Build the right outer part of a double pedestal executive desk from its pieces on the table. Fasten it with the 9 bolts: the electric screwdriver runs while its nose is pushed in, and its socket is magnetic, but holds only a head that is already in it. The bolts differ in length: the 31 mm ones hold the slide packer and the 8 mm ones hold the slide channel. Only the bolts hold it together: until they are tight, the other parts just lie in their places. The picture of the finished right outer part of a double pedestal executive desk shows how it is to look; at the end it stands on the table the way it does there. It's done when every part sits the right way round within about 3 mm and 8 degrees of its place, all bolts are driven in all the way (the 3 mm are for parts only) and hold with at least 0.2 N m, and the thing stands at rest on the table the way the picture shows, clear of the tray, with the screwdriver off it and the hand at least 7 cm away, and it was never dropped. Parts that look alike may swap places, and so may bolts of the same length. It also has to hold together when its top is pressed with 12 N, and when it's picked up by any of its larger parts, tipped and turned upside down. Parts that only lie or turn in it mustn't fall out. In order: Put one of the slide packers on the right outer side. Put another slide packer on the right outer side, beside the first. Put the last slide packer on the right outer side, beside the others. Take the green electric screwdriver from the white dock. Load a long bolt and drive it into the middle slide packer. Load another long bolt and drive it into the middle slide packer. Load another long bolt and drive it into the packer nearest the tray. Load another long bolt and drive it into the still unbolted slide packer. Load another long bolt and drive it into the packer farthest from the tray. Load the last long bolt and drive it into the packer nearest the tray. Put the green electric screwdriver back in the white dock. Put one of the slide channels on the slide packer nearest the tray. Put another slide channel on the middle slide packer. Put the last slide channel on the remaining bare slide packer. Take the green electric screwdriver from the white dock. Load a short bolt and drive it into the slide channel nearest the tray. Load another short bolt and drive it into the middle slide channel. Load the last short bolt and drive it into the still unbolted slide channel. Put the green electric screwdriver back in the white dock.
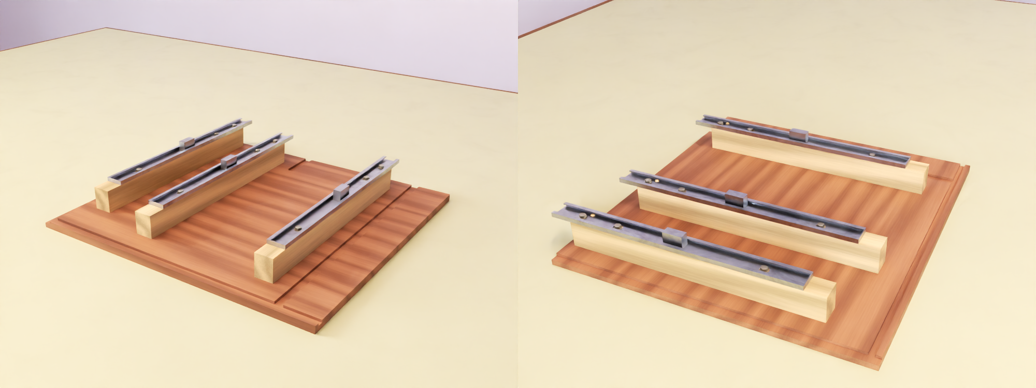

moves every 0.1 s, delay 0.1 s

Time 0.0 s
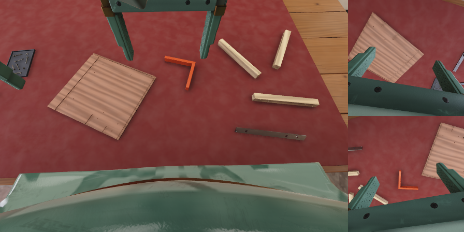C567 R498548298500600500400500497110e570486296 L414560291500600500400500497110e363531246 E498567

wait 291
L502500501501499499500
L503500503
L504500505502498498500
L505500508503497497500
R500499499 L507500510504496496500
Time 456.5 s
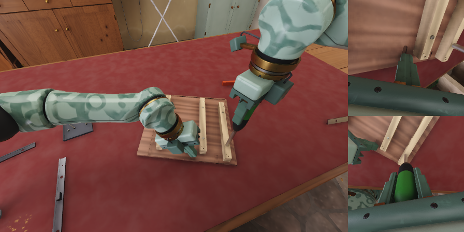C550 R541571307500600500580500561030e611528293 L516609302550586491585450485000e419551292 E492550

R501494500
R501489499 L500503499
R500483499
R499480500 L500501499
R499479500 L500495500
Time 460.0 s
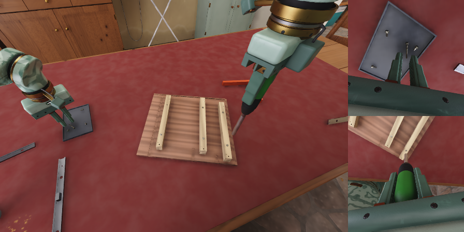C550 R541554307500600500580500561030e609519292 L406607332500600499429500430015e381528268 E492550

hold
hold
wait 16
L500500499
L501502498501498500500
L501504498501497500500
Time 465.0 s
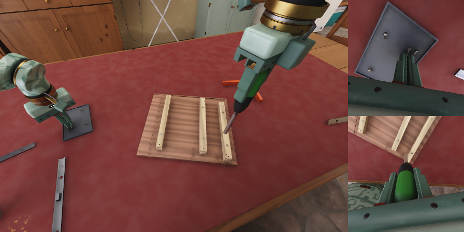C550 R535553308493600498583507555030e606521294 L406608331500600500431500428002e381529267 E492550

R444490511493518521500 L511467494500494495500
R441490512491519522500 L522474491500488489500
R443491511490518522500 L532484488499483484500
R447493509490516520500 L538490485498480481500
R452495506490514517500 L543493483497478479500
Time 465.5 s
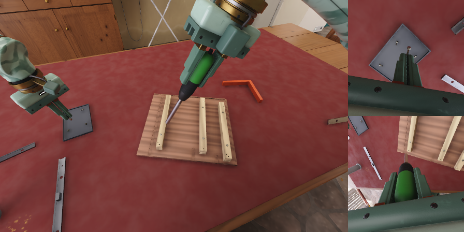C550 R506549314456590493587544522030e593533304 L416595328514599501445509417002e378525262 E492550

R459501504492510513500 L545494483496478478500e490512487
R466505503494507510500 L548493482494478477500
R476509501497504506500 L547493482492479476500
R484511498 L546492481491479476500
R491509498 L540492484491482478500
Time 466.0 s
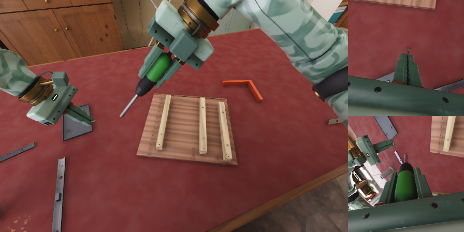C550 R486551316437577491577564501030e582545308 L440591319550586506487514402002e373532256 E492550

R496505499 L534492487491486482500
R499502500 L525494491493490487500
R500500499 L516497494496494491500
L507499497
L502499499
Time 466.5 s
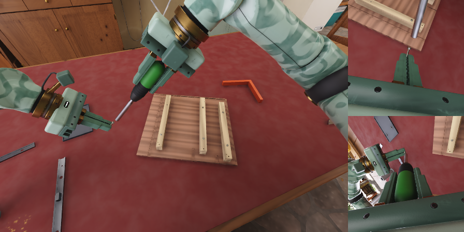C550 R483554316436577491577564501030e580547308 L455588313570570509513500401002e371538252 E492550

L501499499500500500500
hold
hold
hold
L500500500
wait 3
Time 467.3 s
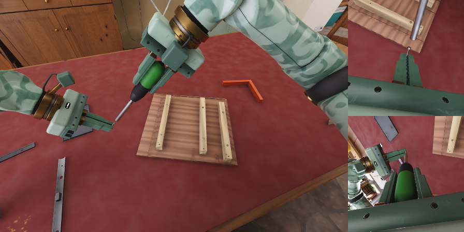C550 R483554316436577491577564501030e580547308 L456588313571570509513500401002e371538253 E492550

L500499499
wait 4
L500499500500500500509
L501499499
L502497499
L504496499
L505494499
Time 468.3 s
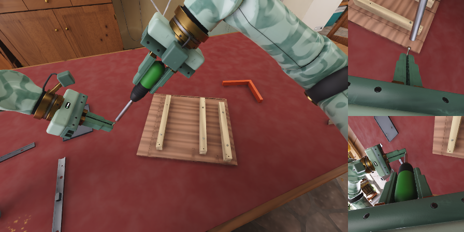C550 R483554316436577491577564501030e580547308 L456587313571570509513500401002e371538253 E492550

L504493499
L503494499
L503496500
L504496500
L504495500
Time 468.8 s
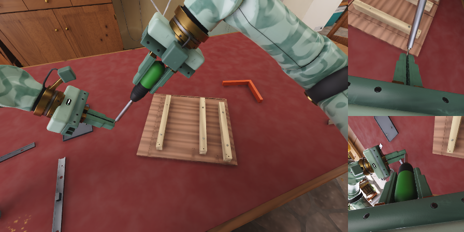C550 R483554316436577491577564501030e580547308 L458585313571570509513500401003e371537254 E492550

L504495499
L504495499
L504495500
L503496500
L502496500
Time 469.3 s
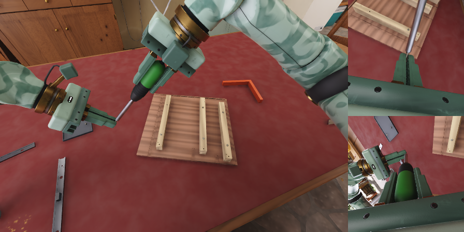C550 R483554316436577491577564501030e580547308 L460583313571570509513499401003e372536255 E492550

hold
hold
hold
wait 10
L501499499500500500490
hold
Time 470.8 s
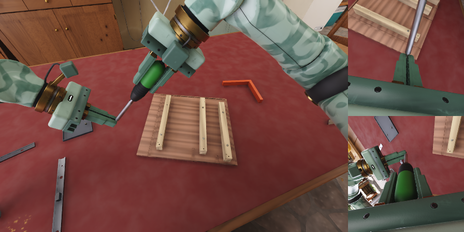C550 R483554316436577491577564501030e580547308 L460582313571570509513499401003e372536255 E492550

hold
R501500500
R502500500
hold
hold
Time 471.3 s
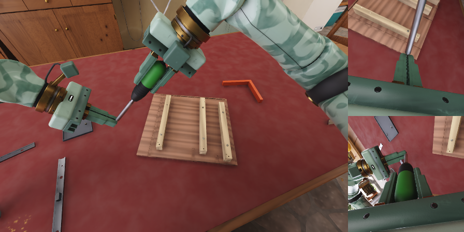C550 R484554316436576491576565501030e581547308 L460582313571570509513499401002e372536255 E492550

R499500499501499499500
R499500499503498499500
R499500499507493500500
R499500499511487501500
R499500500514484502500
